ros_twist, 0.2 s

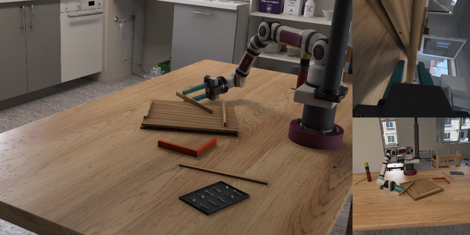R 509 -64 29, 49 85 -20, 11 18 98, 27. Camera -309 1556 567, 44 -84 -32, -87 -49 6

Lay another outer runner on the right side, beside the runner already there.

twist: {linear: {x: -0.007, y: -0.013, z: 0.002}, angular: {x: 0.00, y: 0.00, z: 0.00}}
gripper: {position: 0.028}
